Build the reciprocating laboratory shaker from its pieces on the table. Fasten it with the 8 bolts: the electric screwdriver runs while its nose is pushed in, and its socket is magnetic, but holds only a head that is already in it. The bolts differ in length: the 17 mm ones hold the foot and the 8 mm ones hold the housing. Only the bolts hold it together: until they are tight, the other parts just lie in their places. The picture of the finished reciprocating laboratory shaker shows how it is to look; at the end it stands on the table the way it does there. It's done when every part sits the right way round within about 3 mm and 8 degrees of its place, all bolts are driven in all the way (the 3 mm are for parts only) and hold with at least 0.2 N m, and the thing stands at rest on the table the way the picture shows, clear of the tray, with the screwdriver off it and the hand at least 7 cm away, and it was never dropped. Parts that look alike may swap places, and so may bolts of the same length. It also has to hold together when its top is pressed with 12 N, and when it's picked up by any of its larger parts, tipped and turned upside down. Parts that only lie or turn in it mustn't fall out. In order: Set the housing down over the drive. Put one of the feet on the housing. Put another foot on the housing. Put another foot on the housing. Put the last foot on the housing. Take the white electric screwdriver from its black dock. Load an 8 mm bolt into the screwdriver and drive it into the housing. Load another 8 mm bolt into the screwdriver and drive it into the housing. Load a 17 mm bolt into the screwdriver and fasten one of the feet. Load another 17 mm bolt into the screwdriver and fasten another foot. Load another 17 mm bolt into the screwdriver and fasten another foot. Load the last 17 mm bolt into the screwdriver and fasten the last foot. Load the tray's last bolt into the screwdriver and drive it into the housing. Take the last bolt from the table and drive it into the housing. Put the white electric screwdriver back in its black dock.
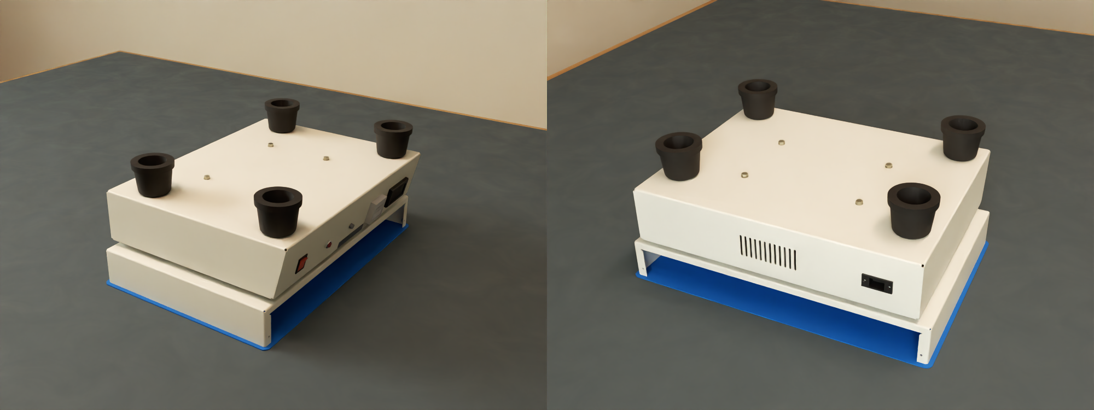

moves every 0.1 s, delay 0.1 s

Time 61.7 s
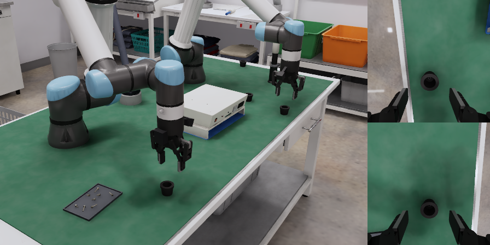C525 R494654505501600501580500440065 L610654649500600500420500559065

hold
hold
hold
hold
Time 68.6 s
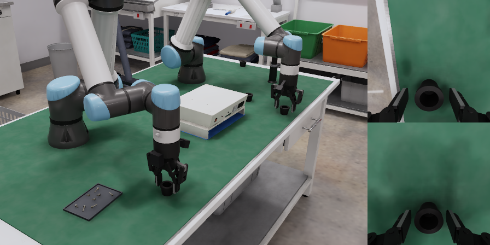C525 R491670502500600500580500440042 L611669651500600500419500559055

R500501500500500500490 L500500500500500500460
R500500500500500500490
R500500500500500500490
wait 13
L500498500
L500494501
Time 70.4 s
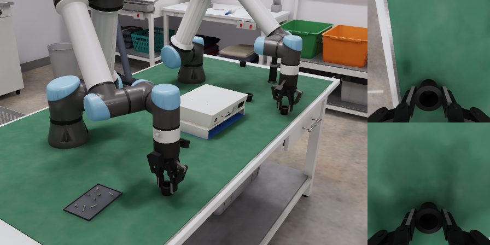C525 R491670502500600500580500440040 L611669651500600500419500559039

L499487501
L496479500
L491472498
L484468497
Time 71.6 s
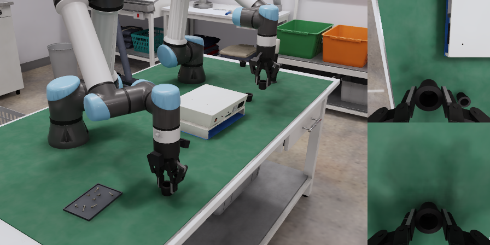C525 R491670502500600500580500440040 L582639649500600500420500559039

L455485505
L454487507
L454490510
L453494513
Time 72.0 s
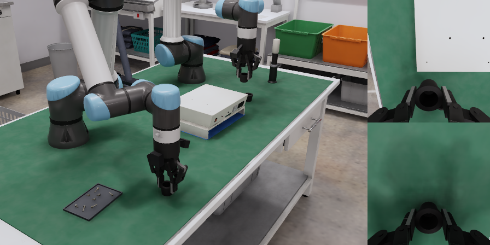C525 R491670502500600500580500440040 L562632651500600500419500559039

L455499515
L457505516
L461508516
L466509514
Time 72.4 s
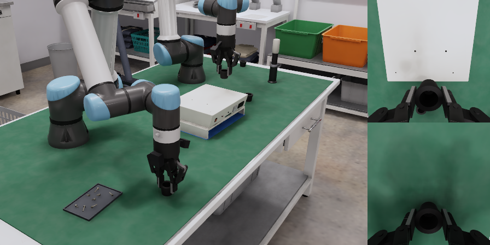C525 R491670502500600500580500440040 L542631657500600500419500559039

L475508511
L484507508
L492504504
hold
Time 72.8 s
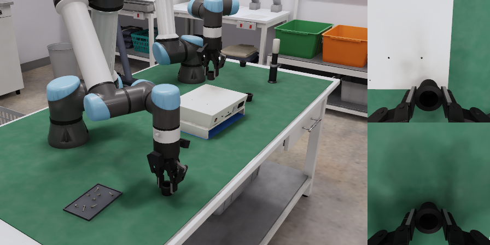C525 R491670502500600500580500440040 L531635662500600500419500559039

hold
hold
L500500500
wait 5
L500501500
L501505501
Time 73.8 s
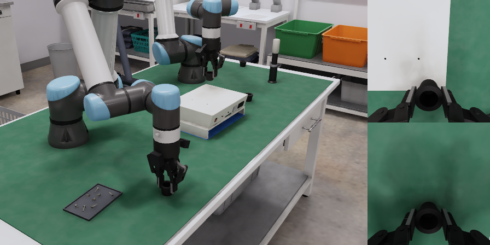C525 R491670502500600500580500440040 L530635662500600500419499559039

L502510503
L503515504
L503516504
L502513503
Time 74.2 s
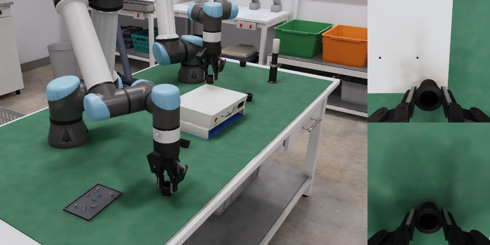C525 R491670502500600500580500440040 L531640664499600501420499559039

L501509502
L501505501
L501502500
L500501500
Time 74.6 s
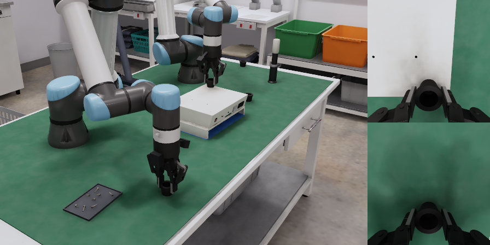C525 R491670502500600500580500440040 L532644664500600501420499559039

hold
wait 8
L500500500500500500526
R500498500
R500493500
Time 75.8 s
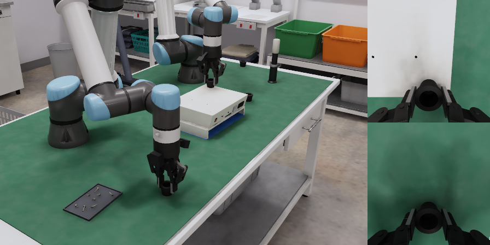C525 R491670502500600500580500440040 L532644664500600500419499559042

R500486502
R501481506
R502479514 L500499500
R503480524 L500497499
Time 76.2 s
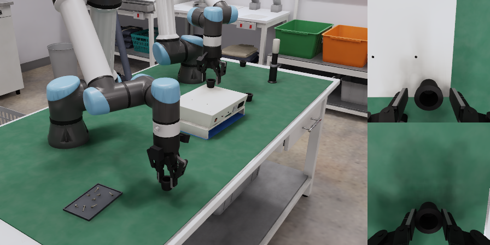C525 R491664503500600500580499440040 L532644664500600501419499559066

R503483534 L500493499
R502486544 L500488500
R503489549 L504484502
R505490550 L509483504
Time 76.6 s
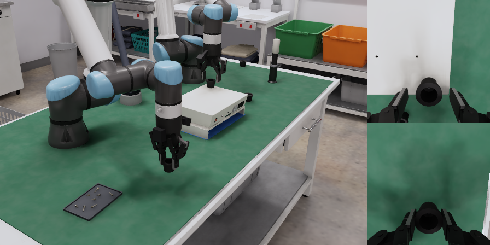C525 R492657518500600499580500440040 L532641664500600500420500559066

R506491550 L516490507
R505491550 L523499510
R505490551 L531508515
R505488550 L538514518
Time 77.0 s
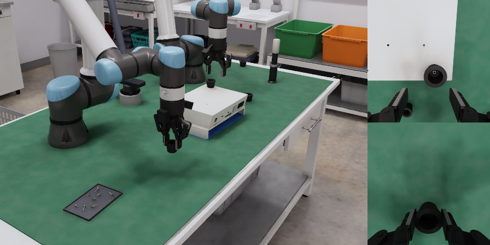C525 R494652540500600499580500440040 L538637667499600500419499559066

R505488550502500499500 L541518519
R505489550 L541519519
R505490551 L541519519
R504490551 L541519519
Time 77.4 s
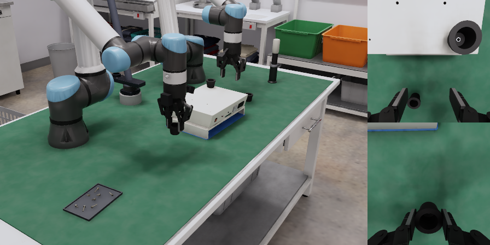C525 R496647562501600500580499440040 L556644675499600500420499559066

R504490551 L537518518
R504490550 L531516516
R505490550 L524513512
R506491550 L517509508
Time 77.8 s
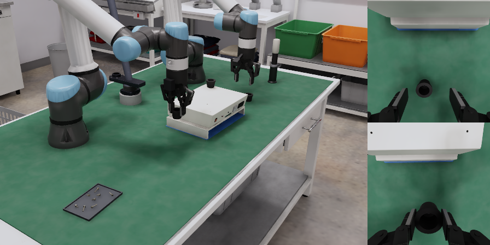C525 R497643584500600499580499440040 L572651683499600500419499559066

R506491550 L509504504
R506490551 L503501502
R505491547
R503493541
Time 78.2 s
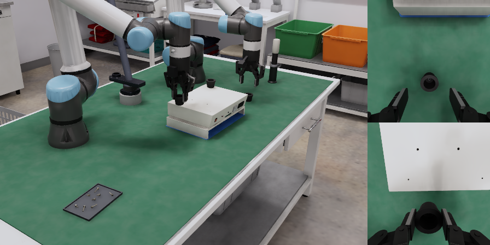C525 R499639606500600499580499440040 L576654686499600500419499559066

R502495531502500500500
R502495521
R502497511
R501499504
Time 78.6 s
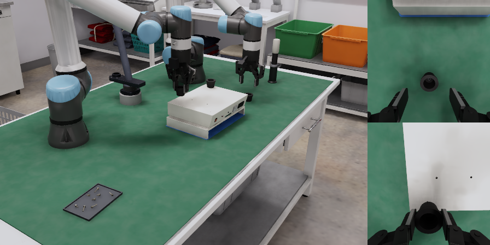C525 R500636620500600500580500440040 L576654686500600500419500559066

hold
hold
R500500500
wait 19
L501501500
R500503499 L501504502
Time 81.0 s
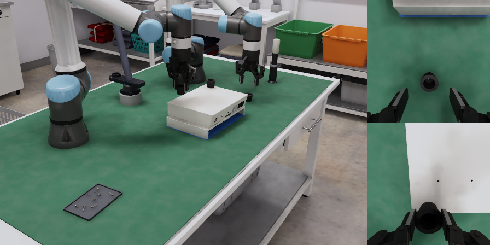C525 R500636621500600500580500440040 L576654686500600500419500559066

R500507498 L502509503
R499512496 L503516505
R498516496 L503522506
R498514497 L502525504
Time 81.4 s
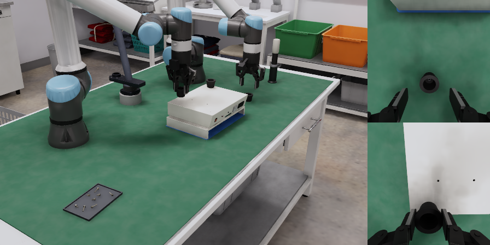C525 R500639620500600500580500440040 L577658687499600500420499559066

R498510499 L501525503
R499506500 L501519501
R500504500 L500512500
L500505499
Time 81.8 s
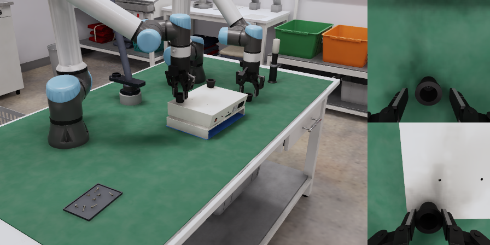C525 R499644620500600500580500440040 L578668688499600500419499559066

hold
L501500500
hold
hold
hold
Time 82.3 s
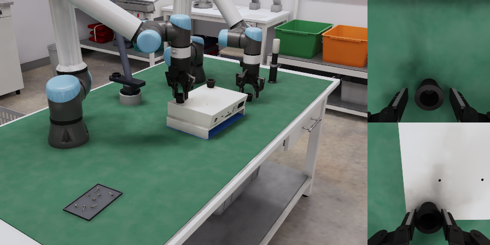C525 R499644620500600500580500440040 L578669688500600500419500559066

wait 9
R500500500500500500525 L500500500500500500460
L500500500500500500460
L500500500500500500460
L500500500500500500490
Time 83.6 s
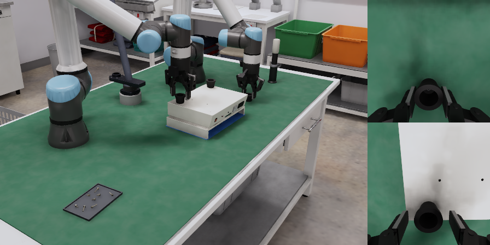C525 R499644620500600500580500440065 L578669688500600500419500559040

L500501500500500500490
L500500500500500500490
hold
R500498500
R500496500
R500490499
